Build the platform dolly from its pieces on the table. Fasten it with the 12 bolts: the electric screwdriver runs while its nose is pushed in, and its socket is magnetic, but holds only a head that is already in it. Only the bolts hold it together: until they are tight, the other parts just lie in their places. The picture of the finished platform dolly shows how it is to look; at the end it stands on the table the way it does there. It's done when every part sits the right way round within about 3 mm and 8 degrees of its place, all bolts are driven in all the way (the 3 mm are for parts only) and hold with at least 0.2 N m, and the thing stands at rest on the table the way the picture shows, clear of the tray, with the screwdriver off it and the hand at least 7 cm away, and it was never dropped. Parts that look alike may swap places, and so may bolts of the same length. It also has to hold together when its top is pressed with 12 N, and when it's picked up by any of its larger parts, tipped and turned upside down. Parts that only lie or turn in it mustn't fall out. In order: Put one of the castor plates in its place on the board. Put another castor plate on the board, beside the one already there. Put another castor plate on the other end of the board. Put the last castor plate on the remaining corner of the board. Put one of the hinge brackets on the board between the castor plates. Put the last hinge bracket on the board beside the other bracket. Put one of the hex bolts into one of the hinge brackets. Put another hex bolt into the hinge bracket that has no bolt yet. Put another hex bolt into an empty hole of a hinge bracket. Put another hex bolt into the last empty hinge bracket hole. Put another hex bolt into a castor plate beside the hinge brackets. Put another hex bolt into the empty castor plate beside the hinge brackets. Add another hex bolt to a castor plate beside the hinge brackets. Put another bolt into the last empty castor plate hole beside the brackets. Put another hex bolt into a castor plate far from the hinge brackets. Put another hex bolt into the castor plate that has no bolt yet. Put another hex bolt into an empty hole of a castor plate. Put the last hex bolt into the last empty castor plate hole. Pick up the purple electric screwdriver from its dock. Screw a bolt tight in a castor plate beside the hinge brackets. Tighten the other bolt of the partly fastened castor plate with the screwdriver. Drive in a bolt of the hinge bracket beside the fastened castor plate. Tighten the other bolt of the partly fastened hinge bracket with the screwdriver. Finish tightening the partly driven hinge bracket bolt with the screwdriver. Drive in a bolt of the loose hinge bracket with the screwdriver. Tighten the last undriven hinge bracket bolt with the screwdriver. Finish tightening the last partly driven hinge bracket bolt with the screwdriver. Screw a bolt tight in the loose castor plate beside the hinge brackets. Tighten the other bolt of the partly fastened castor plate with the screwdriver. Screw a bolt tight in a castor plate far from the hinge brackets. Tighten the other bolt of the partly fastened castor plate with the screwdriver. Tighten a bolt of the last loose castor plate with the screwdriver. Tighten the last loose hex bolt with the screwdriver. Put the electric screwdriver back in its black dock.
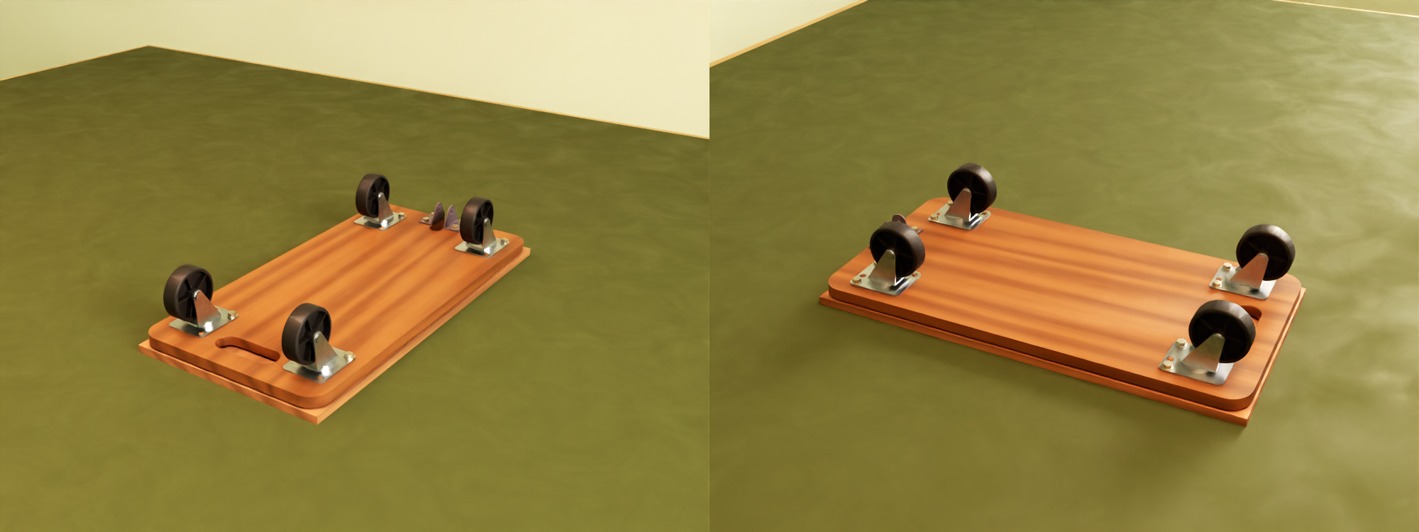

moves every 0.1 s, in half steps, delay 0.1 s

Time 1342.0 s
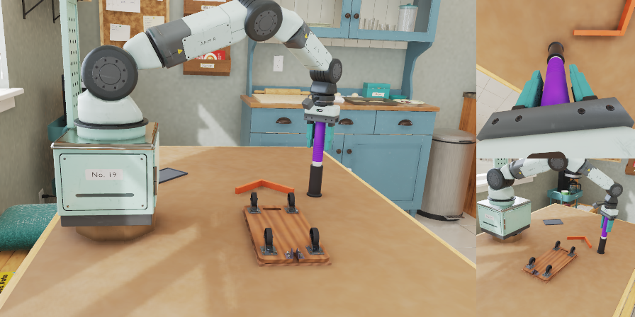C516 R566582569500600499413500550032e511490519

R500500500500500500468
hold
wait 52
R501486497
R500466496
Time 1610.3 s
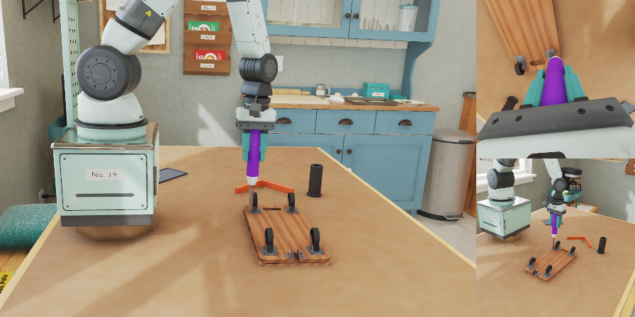C516 R514580518499600498401499489031e483450494

hold
hold
hold
hold
hold
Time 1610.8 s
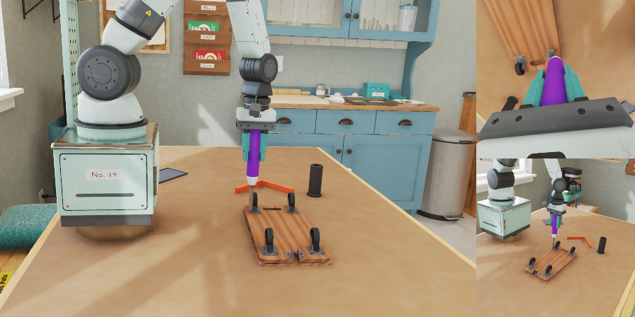C516 R514580518499600498401499489031e483450494

hold
hold
hold
hold
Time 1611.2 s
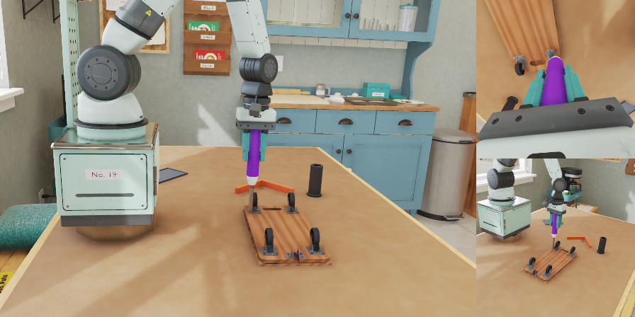C516 R514580518499600498401499489031e483450494

hold
hold
hold
hold
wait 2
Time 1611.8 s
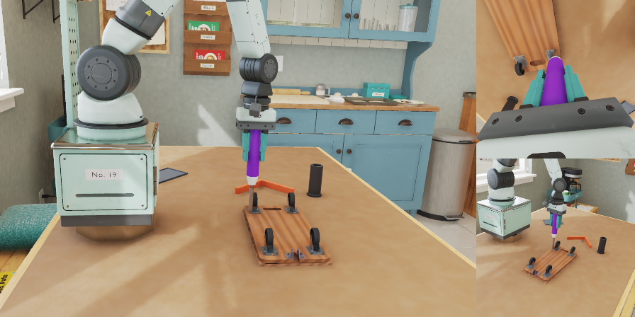C516 R514580518499600498401499489031e483450494

hold
hold
hold
hold
